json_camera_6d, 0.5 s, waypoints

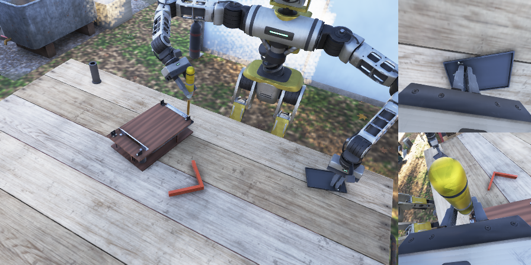R -36 -169 1164, 54 84 10, -66 50 -56, 33. L 526 198 1137, -5 72 69, -85 -40 35, 6. Base. Camera 921, 6 -71 -70
{"right": {"position": [-0.036, -0.169, 1.164], "rotation": [0.518, -0.237, -0.822, -0.663, 0.496, -0.560], "gripper": 0.033}, "left": {"position": [0.526, 0.198, 1.137], "rotation": [-0.527, 0.570, -0.631, -0.848, -0.400, 0.347], "gripper": 0.006}, "base": [0.000, 0.000, 0.000]}

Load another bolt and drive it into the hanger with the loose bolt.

{"right": {"position": [-0.036, -0.170, 1.163], "rotation": [0.517, -0.239, -0.822, -0.663, 0.496, -0.561], "gripper": 0.024}, "left": {"position": [0.508, 0.188, 1.145], "rotation": [-0.528, 0.569, -0.630, -0.848, -0.401, 0.347], "gripper": 0.006}, "base": [0.000, 0.000, 0.000]}
